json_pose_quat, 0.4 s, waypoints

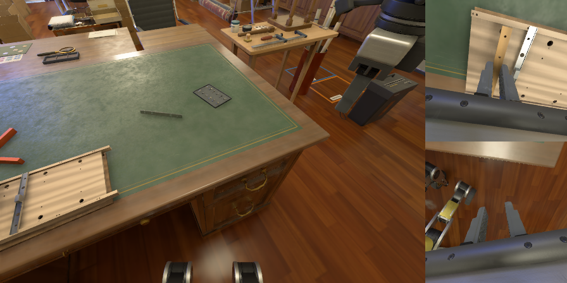R 389 -254 257, 0 0 -100, 71 -71 1, 30. L 279 517 76, 0 0 -100, 45 -89 0, 12. Base. Head 0 50. Camera 117 0 460, 64 0 -77, 0 -100 0
{"right": {"position": [0.389, -0.254, 0.257], "rotation": [0.003, 0.924, 0.382, 0.001], "gripper": 0.030}, "left": {"position": [0.279, 0.517, 0.076], "rotation": [0.001, -0.973, -0.233, -0.001], "gripper": 0.012}, "base": [0.000, 0.000, 0.000], "head": [0.001, 0.872]}

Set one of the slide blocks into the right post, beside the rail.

{"left": {"position": [0.277, 0.518, 0.058], "rotation": [-0.003, -0.973, -0.233, 0.000], "gripper": 0.000}, "head": [0.001, 0.870]}
